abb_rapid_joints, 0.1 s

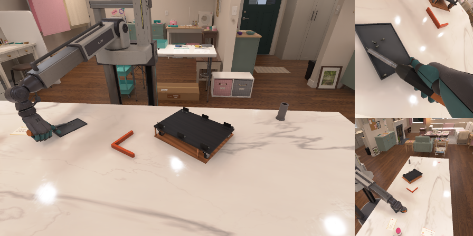R joints 16 75 243 17 -74 -102, 727 -168 10, 1 -38 -93, 19 91 -37, 0, tips 66 96 79, 21 41 87, 5 33 79, -11 32 74, -28 39 72. Torso joints 685. Base. Camera 1411 545 573, -85 -8 -52, -9 100 -1
MoveAbsJ [16.5,75.0,243.0,16.5,-73.6,-101.7], vmax, fine, tool0;
g_MoveTo 0.0;
Set_thumb [65.6,95.6,78.5];
Set_index [21.0,41.2,86.7];
Set_middle [4.6,33.3,79.0];
Set_ring [-10.9,31.7,74.2];
Set_little [-27.9,38.8,71.7];
Set_torso [685.2];
Set_base [0.0,0.0,0.0];

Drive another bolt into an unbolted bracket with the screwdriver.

MoveAbsJ [16.4,74.7,229.7,17.1,-73.3,-101.7], vmax, fine, tool0;
Set_thumb [64.2,95.5,79.8];
Set_index [21.1,39.2,80.7];
Set_middle [4.7,33.0,72.2];
Set_ring [-10.8,32.1,68.9];
Set_little [-27.9,38.3,69.1];
Set_base [0.0,-0.1,0.0];
